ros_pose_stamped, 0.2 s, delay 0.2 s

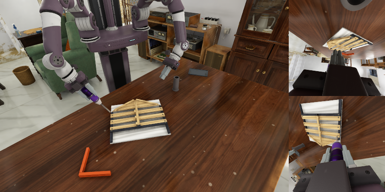R 480 -313 960, 9 41 -91, -11 -90 -42, 34. L 459 124 909, 13 -70 -71, 99 10 8, 2. Base. Camera 1147 -329 1423, -71 33 -63, 46 89 -5
right_pose: {position: {x: 0.4803, y: -0.3131, z: 0.9595}, orientation: {x: -0.974, y: 0.062, z: -0.033, w: 0.214}}
right_gripper: {position: 0.0342}
left_pose: {position: {x: 0.4586, y: 0.1238, z: 0.9087}, orientation: {x: 0.630, y: 0.675, z: -0.228, w: 0.307}}
left_gripper: {position: 0.0018}
base: {forward: 0.0000, left: 0.0000, turn_left: 0.000}

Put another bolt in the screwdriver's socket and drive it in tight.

right_pose: {position: {x: 0.4932, y: -0.2382, z: 1.0002}, orientation: {x: -0.969, y: 0.036, z: -0.045, w: 0.240}}
right_gripper: {position: 0.0000}
left_pose: {position: {x: 0.4585, y: 0.1243, z: 0.9088}, orientation: {x: 0.630, y: 0.675, z: -0.228, w: 0.308}}
left_gripper: {position: 0.0000}
